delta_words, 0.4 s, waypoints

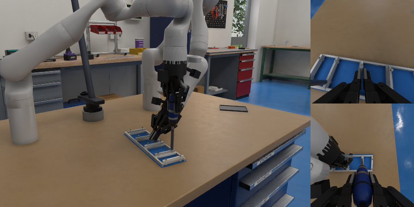R 63 228 817, 0 100 0, 47 0 -88, 31. L 2 359 882, -52 74 -42, -62 0 78, 4. Camera 408, 0 26 96, 100 -1 0

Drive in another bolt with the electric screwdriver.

R left 1 down 6 away 1 tipaway 0 close 30 L open 3
